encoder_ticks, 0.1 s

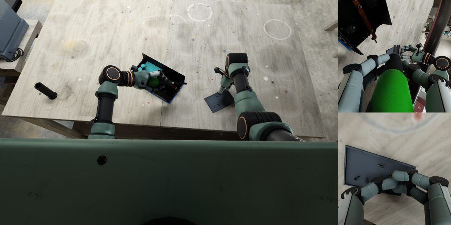R joints 26 3 53 -2 -80 40, 544 -287 47, -1 -9 -100, 75 -66 5, 0, tips 0 -4 129, 12 4 130, -12 3 130. L joints 4 -3 90 51 -76 110, 507 35 187, 28 -79 -55, 29 -48 83, 20, tips 0 19 145, 12 -17 146, -12 -19 146. Torso joints 855. Base. Camera 111 0 830, 36 0 -93, 1 -100 0
2349,2082,2647,2022,1141,2505,0,0,-4,129,12,4,130,-12,3,130,2094,2014,3068,2632,1186,3303,20,0,19,145,12,-17,146,-12,-19,146,855,0,0,2048

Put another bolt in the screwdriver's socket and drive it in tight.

2342,2085,2672,2138,1128,2471,0,0,0,126,12,1,128,-12,0,128,2093,2015,3070,2632,1185,3304,5,0,-11,130,12,9,134,-12,9,133,855,0,0,2048
